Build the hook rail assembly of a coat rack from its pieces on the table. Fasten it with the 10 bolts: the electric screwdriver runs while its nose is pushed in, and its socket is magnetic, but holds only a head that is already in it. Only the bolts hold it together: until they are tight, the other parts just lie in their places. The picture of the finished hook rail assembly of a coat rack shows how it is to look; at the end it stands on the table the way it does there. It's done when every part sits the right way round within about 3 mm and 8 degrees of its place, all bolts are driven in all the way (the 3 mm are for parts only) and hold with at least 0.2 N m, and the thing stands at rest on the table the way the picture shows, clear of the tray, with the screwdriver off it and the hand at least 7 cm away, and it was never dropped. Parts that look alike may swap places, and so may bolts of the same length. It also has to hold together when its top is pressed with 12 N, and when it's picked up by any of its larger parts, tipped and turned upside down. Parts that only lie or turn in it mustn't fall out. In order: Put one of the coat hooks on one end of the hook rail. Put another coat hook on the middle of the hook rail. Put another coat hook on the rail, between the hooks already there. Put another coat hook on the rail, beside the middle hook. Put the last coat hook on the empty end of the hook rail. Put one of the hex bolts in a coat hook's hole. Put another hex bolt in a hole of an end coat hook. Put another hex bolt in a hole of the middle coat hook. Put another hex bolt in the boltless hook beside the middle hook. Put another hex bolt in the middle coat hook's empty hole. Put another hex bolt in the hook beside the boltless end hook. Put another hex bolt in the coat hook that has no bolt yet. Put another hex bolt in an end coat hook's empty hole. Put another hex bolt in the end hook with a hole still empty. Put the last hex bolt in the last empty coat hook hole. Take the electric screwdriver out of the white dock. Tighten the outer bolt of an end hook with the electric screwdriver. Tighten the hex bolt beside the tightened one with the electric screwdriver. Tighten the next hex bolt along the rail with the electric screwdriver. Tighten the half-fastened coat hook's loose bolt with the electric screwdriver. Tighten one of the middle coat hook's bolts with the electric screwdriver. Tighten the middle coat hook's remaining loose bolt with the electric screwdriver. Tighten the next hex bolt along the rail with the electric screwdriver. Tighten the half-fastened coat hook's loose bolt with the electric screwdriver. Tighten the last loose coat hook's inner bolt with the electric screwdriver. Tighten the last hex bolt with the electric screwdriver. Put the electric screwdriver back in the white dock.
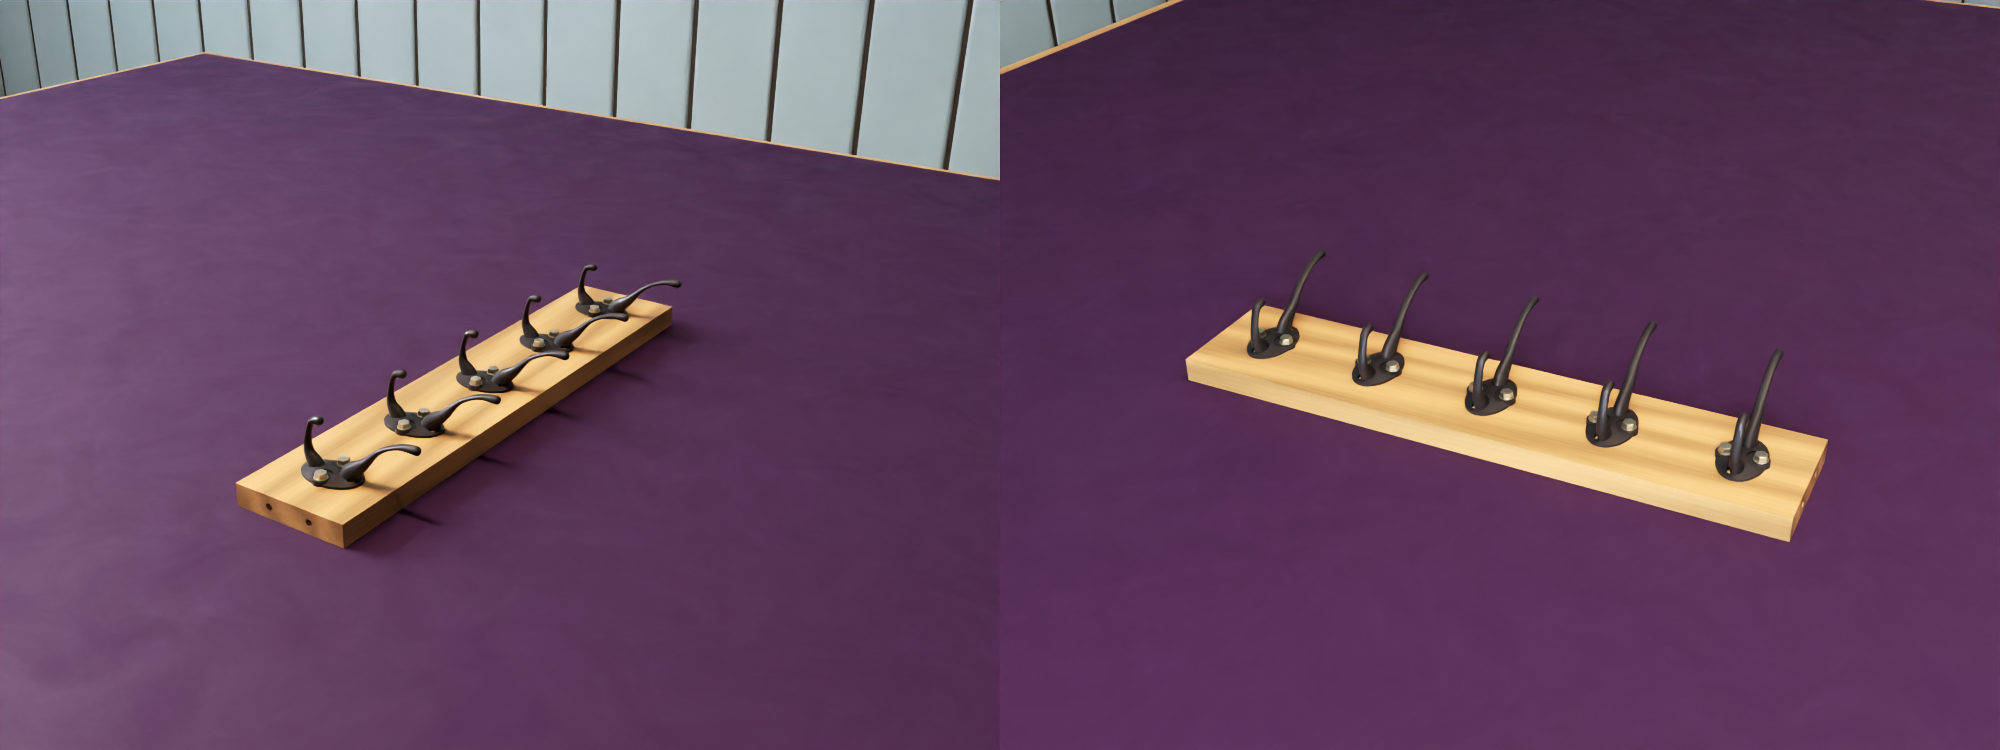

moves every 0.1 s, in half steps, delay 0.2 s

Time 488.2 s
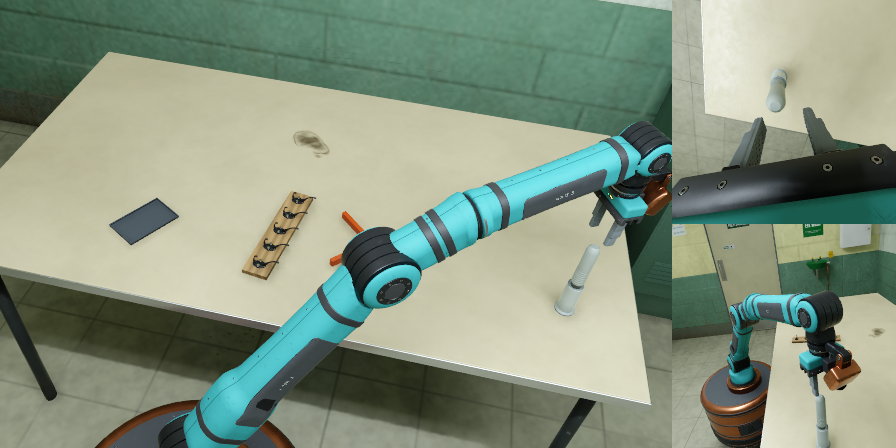C545 R653741488500600500473500596047

hold
hold
hold
hold
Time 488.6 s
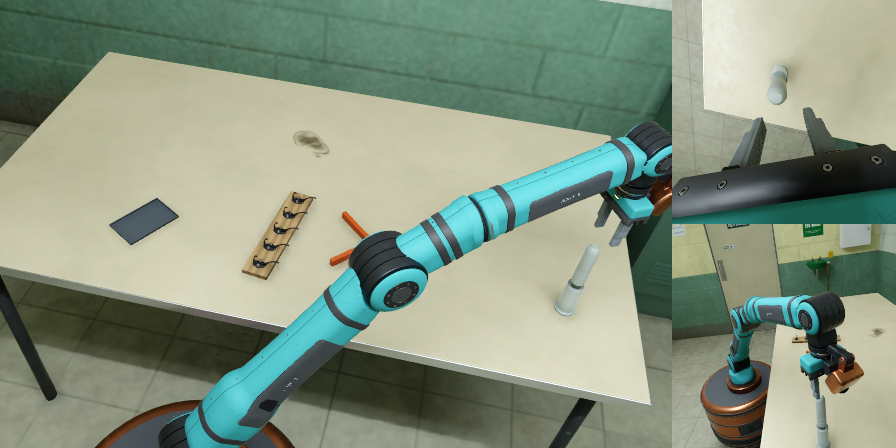C545 R655741487500600500472500596047

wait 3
E500492
E500472
E500448
E500435
E500445
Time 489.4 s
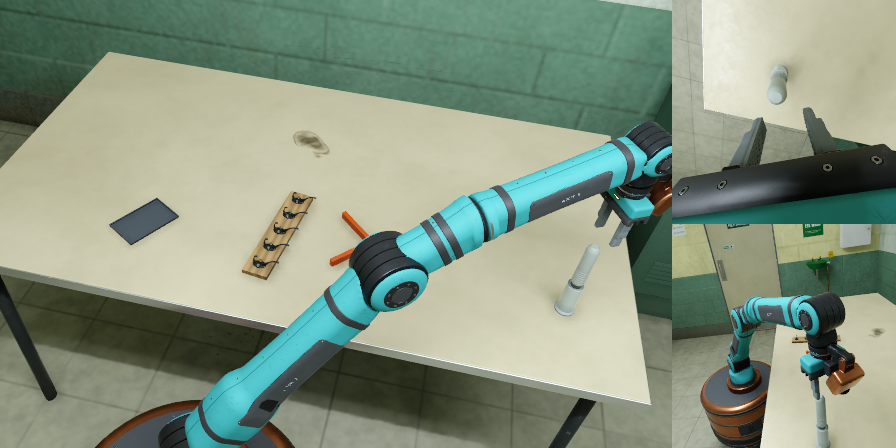C545 R655741487500600500472500596047

hold
hold
hold
hold
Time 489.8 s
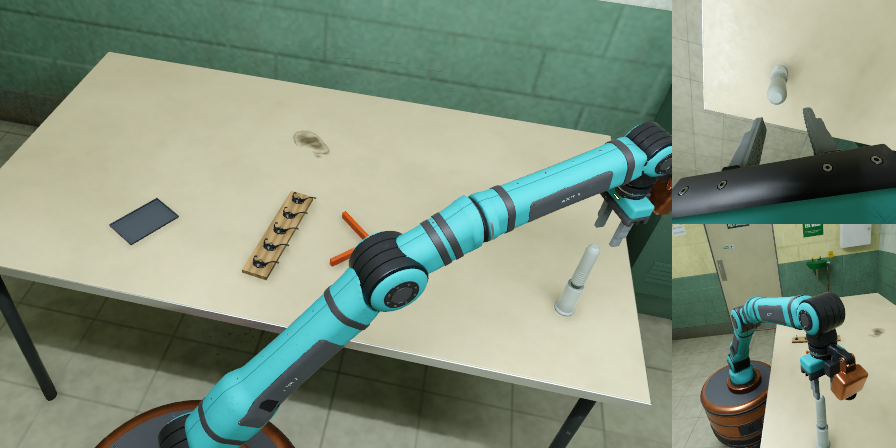C545 R655741487500600500472500596047

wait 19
R494498498
R487500494
R480504488
R471512484
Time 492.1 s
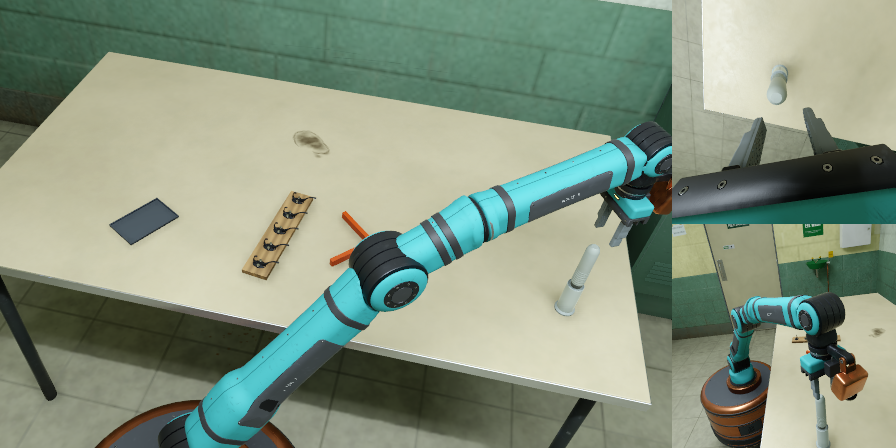C545 R655742487500600500472500596047

R471524484
R475542487
R484560491
R491570495
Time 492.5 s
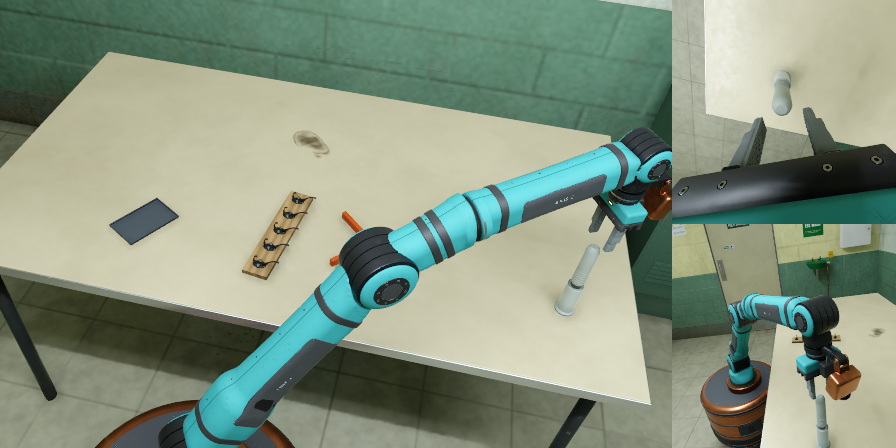C545 R651744485500600500472500596047

R494570498
R496564501
R496556501
R498546499
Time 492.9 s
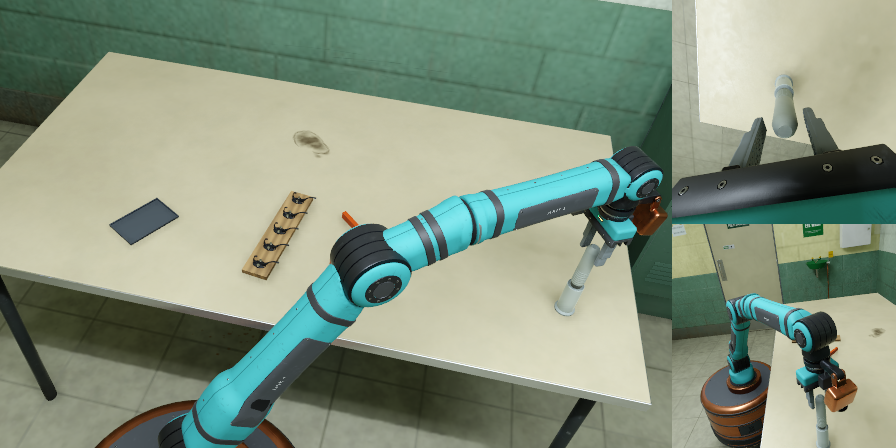C545 R650755484500600500472500596047

R498536499
R498524499
R496514499
hold
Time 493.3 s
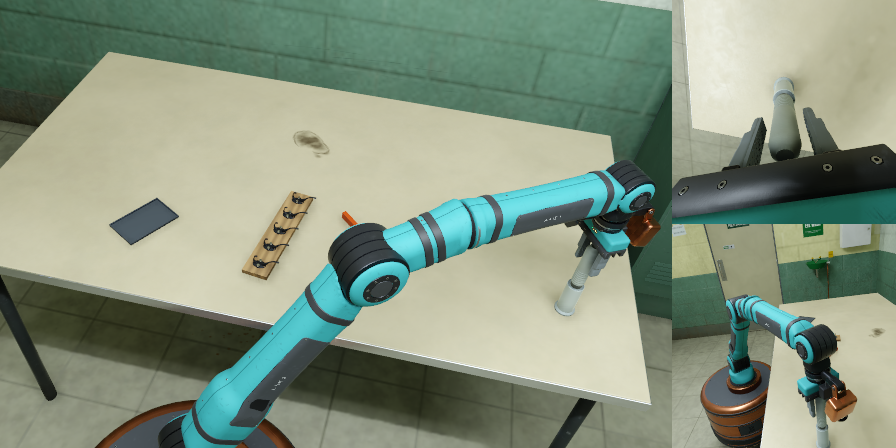C545 R650763484500600500472500596047

R496502499
hold
R498498499500500500460
R498496499500500500460
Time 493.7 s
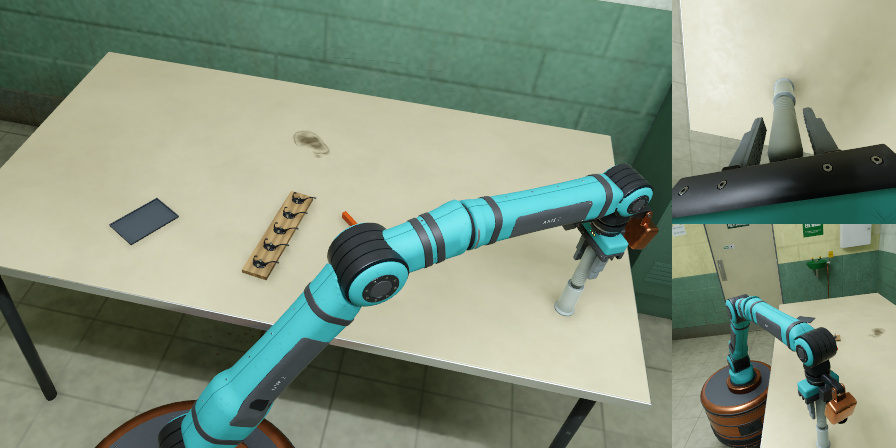C545 R650765484500600500472500596047

R498496499501500498460
hold
R498496501500500500460
hold
hold
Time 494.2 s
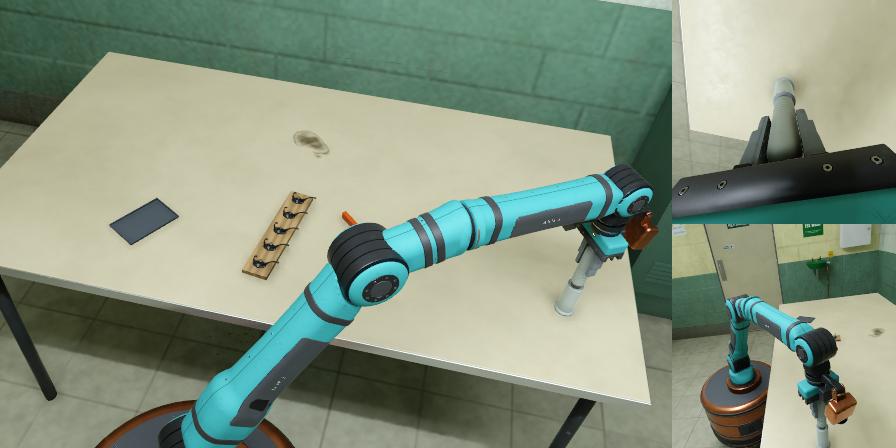C545 R650765485500600500472500596030

hold
R496496499
hold
hold
hold
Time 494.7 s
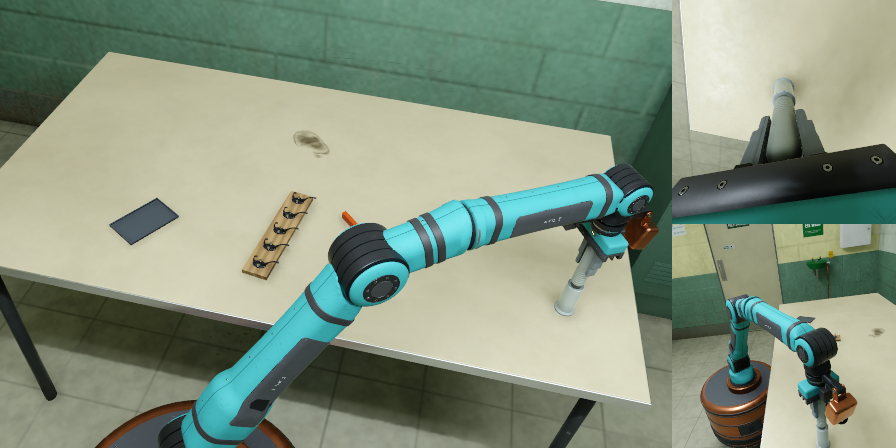C545 R650765485500600500472500596030

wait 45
R496488499
R496474499
R496450499
R496424501
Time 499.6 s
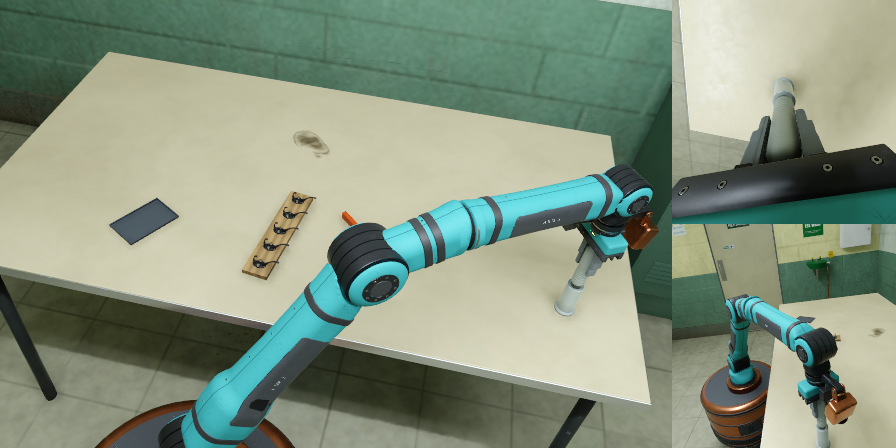C545 R650765485500600500472500596030

R498398501
R497376503
R478376504
R446394508501498498500
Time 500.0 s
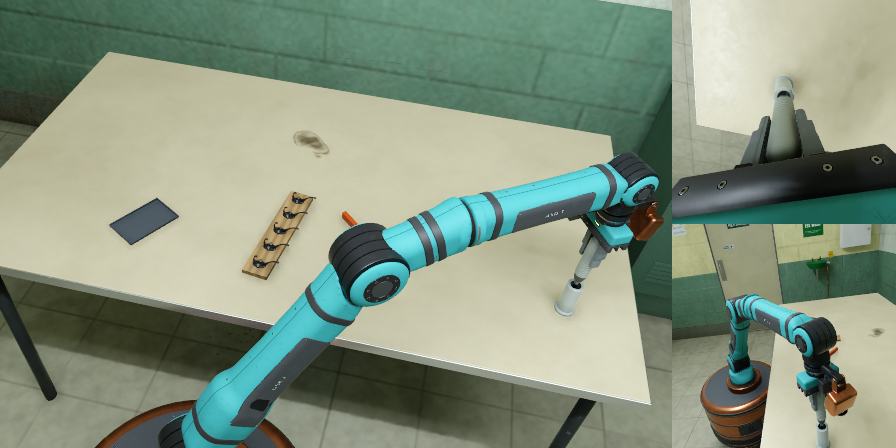C545 R650756485500600500472500596030

R407422512501496498500
R380448514501494498500
R365470515500492500500
R358484516500490500500
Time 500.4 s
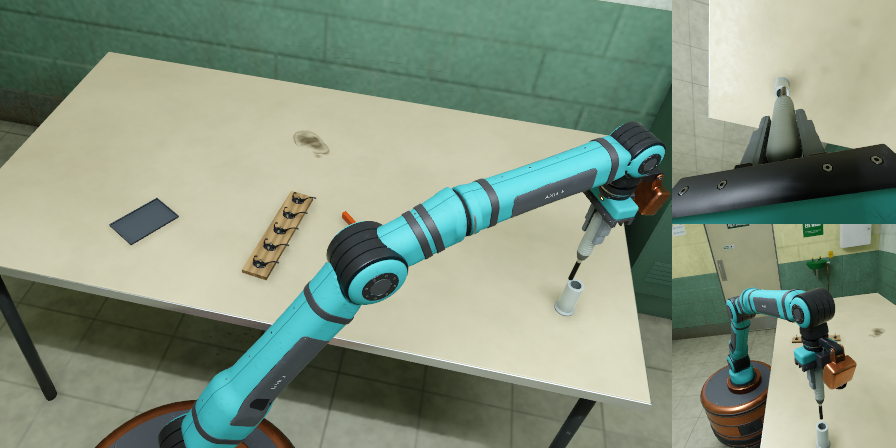C545 R644739486500600500472500596030

R355494516500490500500
R354500516500490500500
R355504516500490500500
R356506517500488500500
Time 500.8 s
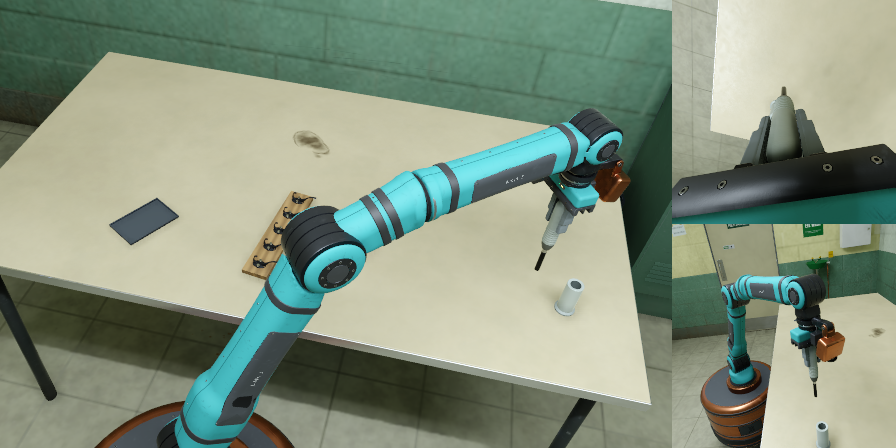C545 R623736488500600500467500594030

R360506516500488500500
R361508515500488500500
R362510515500486500500
R362512512500486500500
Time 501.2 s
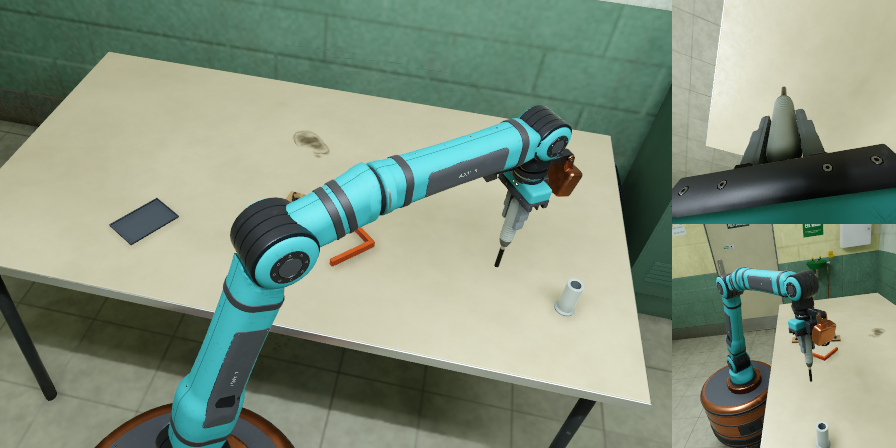C545 R601738491501600500461500592030

R361514512500484500500
R359514512502484501500
R357512513502484501500
R355512513501484503500
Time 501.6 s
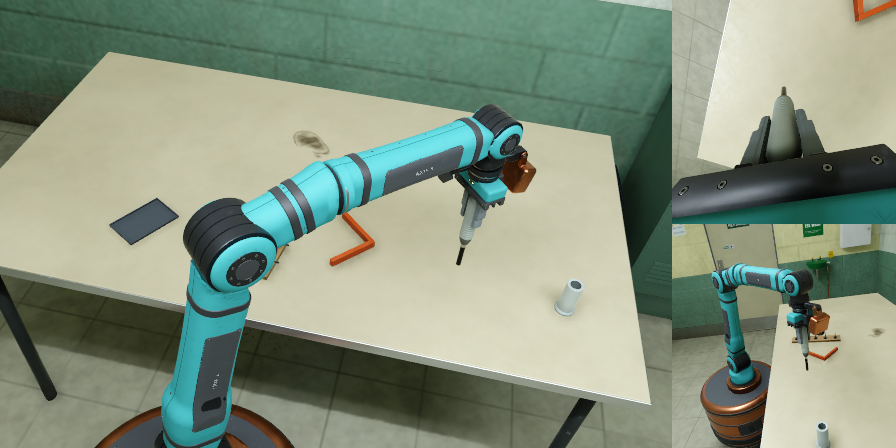C545 R579740493501600500454501589030

R354512515499482502500
R355512517500480500500
R356512519500480500500
R358510519500478500500
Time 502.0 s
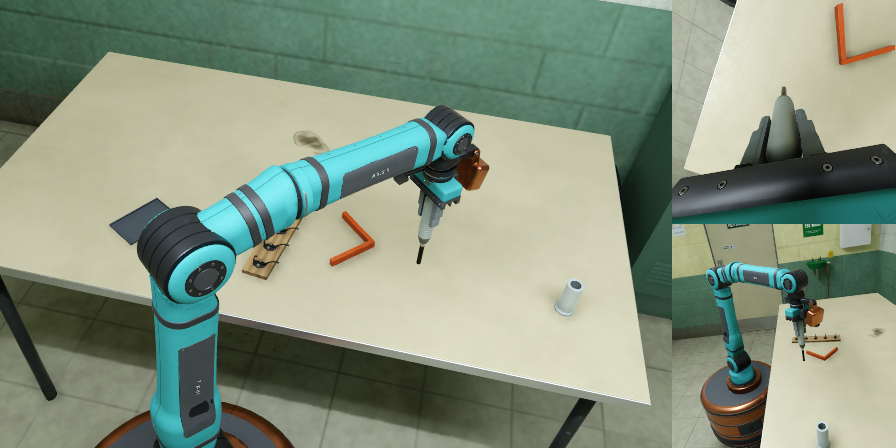C545 R557743496501600500446500584030

R361510517502478501500
R364508515502476501500
R363510514502476501500
R362512514500474500500
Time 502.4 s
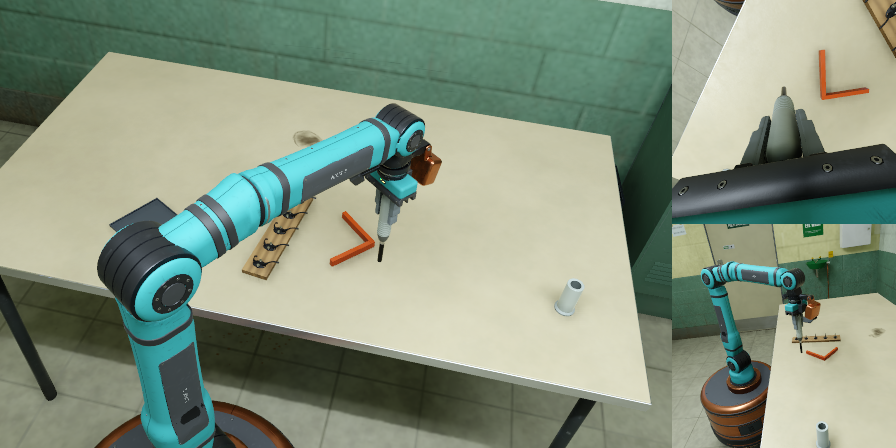C545 R534746499501600500437501578030

R362514514500474500500
R362514515501472501500
R364514516501470501500
R364514515501468502500
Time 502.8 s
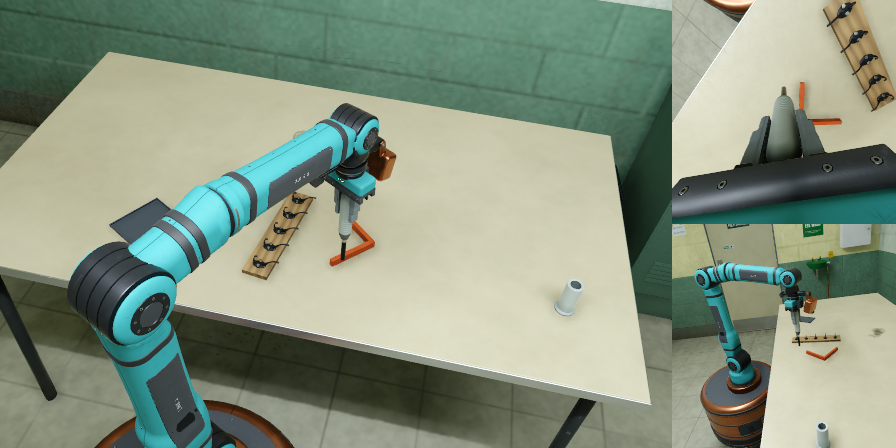C545 R513748501501600500427501568030

R366512515501468502500
R366512514501468502500
R370510514501468502500
R376510515501468502500
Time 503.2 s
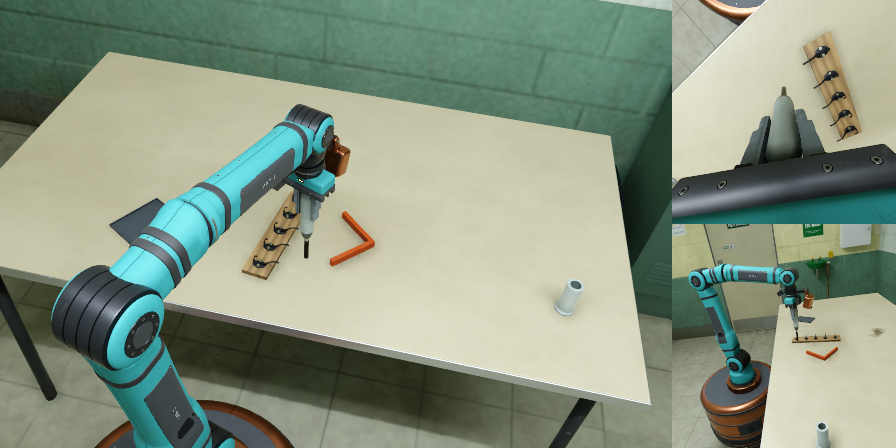C545 R492751504501600500416501555030

R390508512501472502500
R407508510499476503500
R431504506501484502500
R450502505
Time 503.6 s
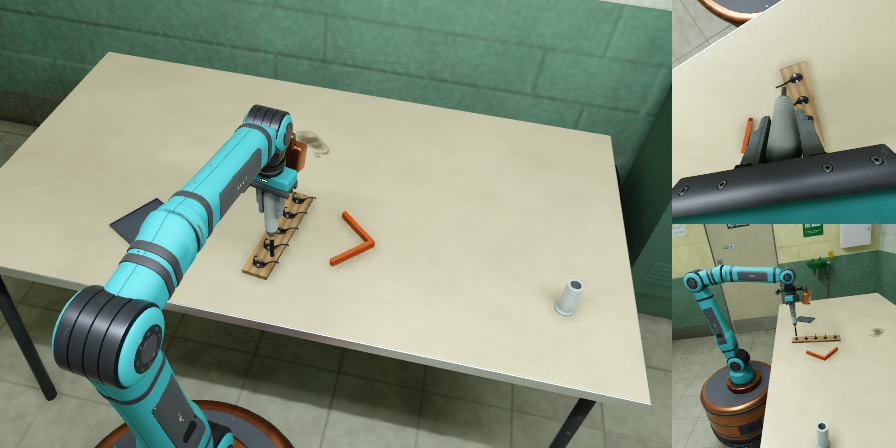C545 R472753506501600501408501540030

R472498504500496500500
R484498502
hold
hold
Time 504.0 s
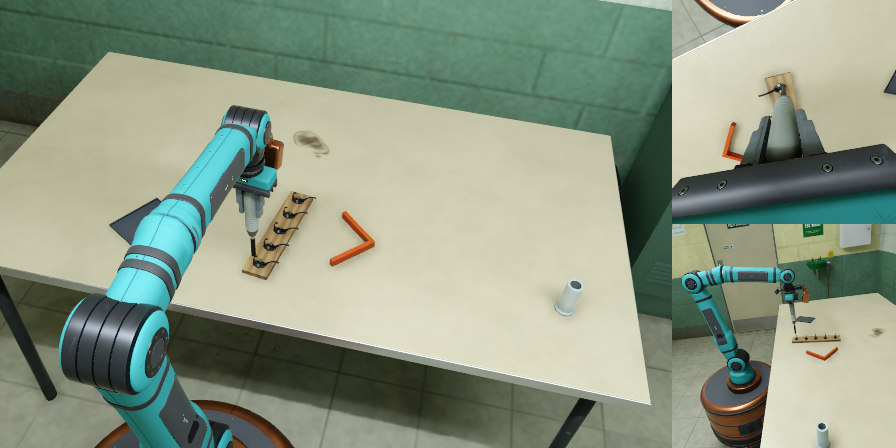C545 R462755507501600501406500533030

hold
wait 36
R509500495
R522506490
R526514489498500501500
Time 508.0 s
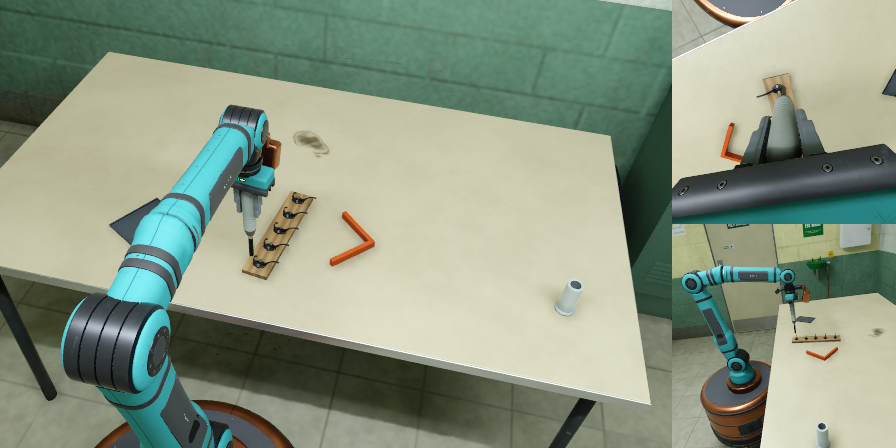C545 R462755507501600500406500533030

R520520491
R509522497
R502520499500500500500
R499518498
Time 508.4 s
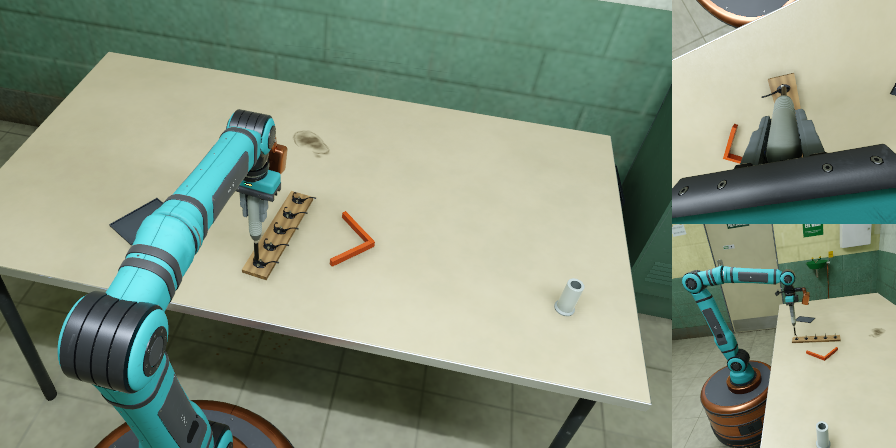C545 R465757506500600500406500533030

R499514498
R499512498
R499510498
R499510496
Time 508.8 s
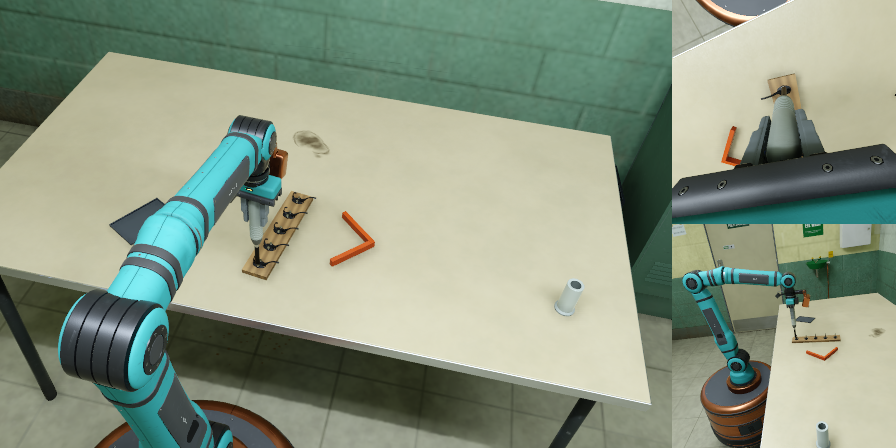C545 R465761506500600500406500533030

R499512496
R499514498
R499514498
R498514501
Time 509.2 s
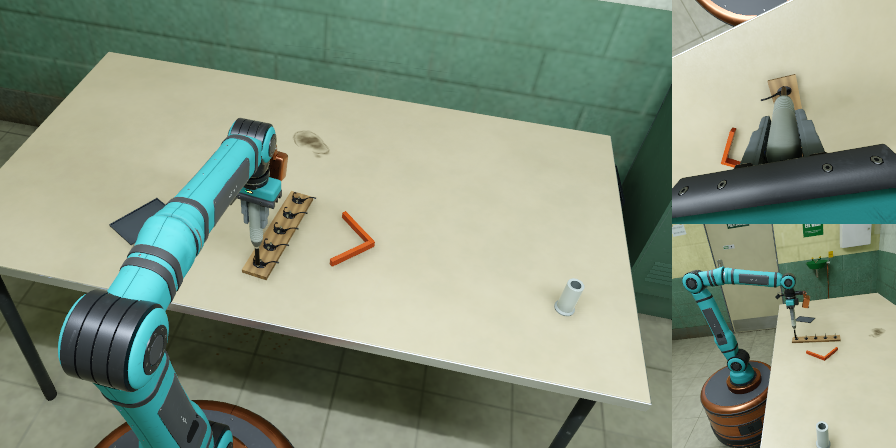C545 R465762506500600500406501533030

R499512498
R499512498
R500514500
hold
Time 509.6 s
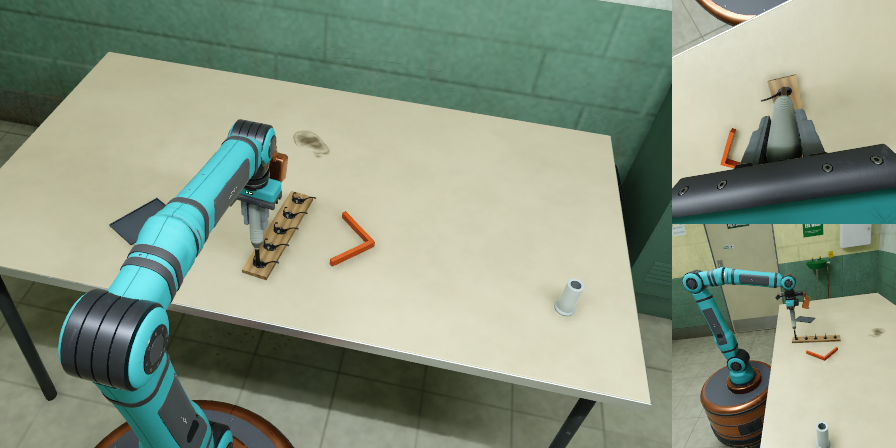C545 R465763506500600499406501533030

hold
hold
hold
hold
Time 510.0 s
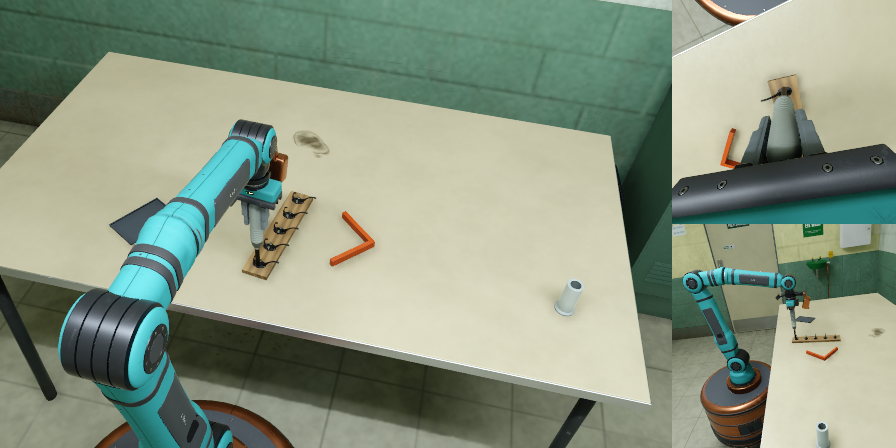C545 R465763506500600499406500533030

hold
hold
hold
hold
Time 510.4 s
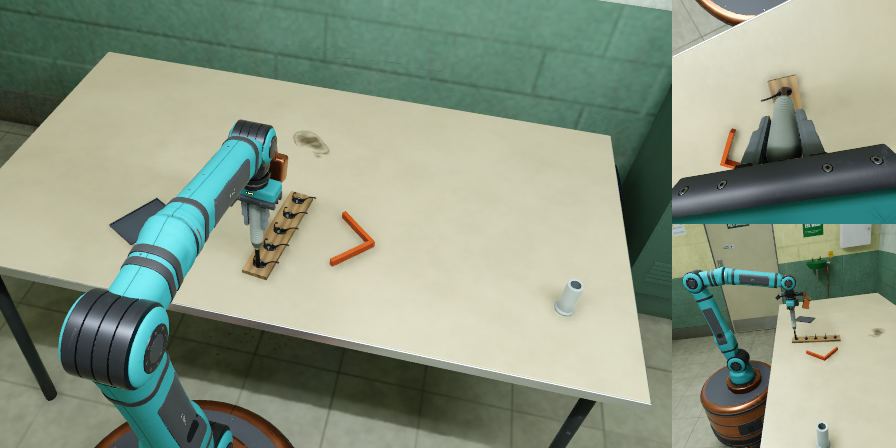C545 R465763506500600499406500533030

hold
hold
hold
hold
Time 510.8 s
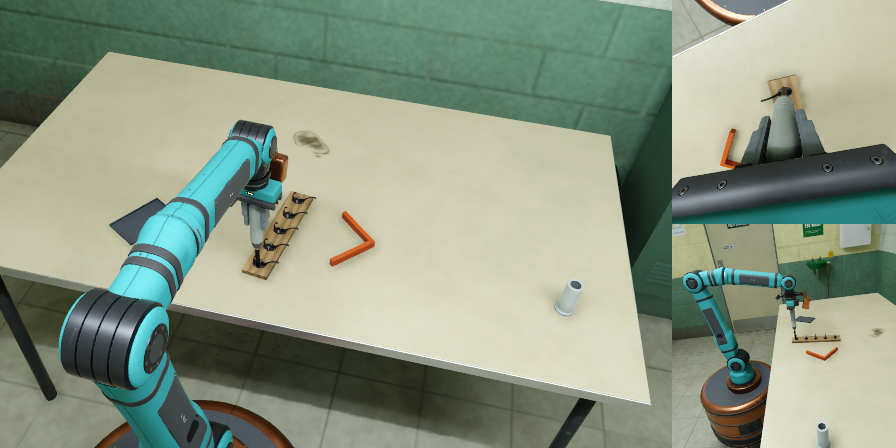C545 R465763506500600499406500533030

R499510498
hold
hold
hold
